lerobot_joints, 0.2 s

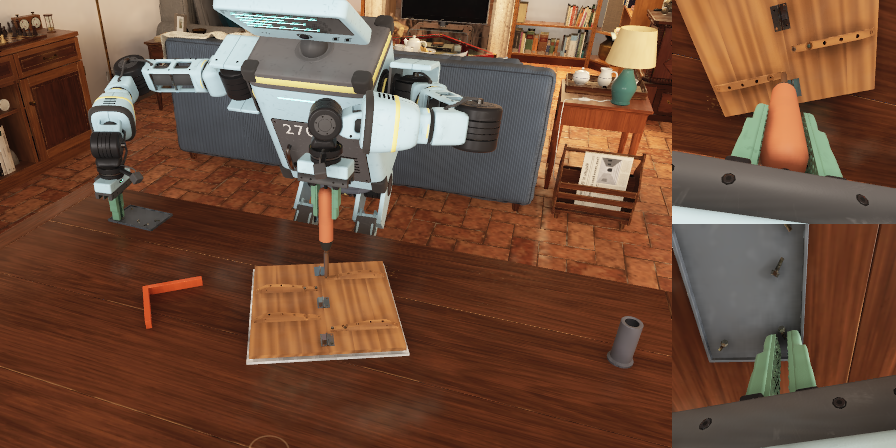R joints 92 88 -83 113 -102 73 -73, 382 -492 19, 0 -5 -100, 98 18 0, 9. L joints 127 40 -89 111 -82 93 71, 468 162 196, 0 0 -100, 0 -100 0, 32. Torso joints 374. Base. Camera 1484 552 784, -82 -29 -50, -34 94 1
{"right_j1.pos": 91.9, "right_j2.pos": 88.0, "right_j3.pos": -83.2, "right_j4.pos": 112.7, "right_j5.pos": -102.0, "right_j6.pos": 72.7, "right_j7.pos": -73.2, "right_grip.pos": 8, "left_j1.pos": 127.4, "left_j2.pos": 40.0, "left_j3.pos": -89.4, "left_j4.pos": 111.1, "left_j5.pos": -82.4, "left_j6.pos": 93.3, "left_j7.pos": 71.4, "left_grip.pos": 29, "t1.pos": 374.1, "forward.pos": 0.0, "left.pos": 0.0, "turn_left.pos": 0.0}

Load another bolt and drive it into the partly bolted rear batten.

{"right_j1.pos": 91.9, "right_j2.pos": 87.7, "right_j3.pos": -83.2, "right_j4.pos": 112.4, "right_j5.pos": -102.0, "right_j6.pos": 72.7, "right_j7.pos": -73.2, "right_grip.pos": 11, "left_j1.pos": 126.8, "left_j2.pos": 40.1, "left_j3.pos": -89.7, "left_j4.pos": 111.1, "left_j5.pos": -82.9, "left_j6.pos": 92.7, "left_j7.pos": 71.3, "left_grip.pos": 0, "t1.pos": 373.8, "forward.pos": 0.0, "left.pos": 0.1, "turn_left.pos": 0.0}
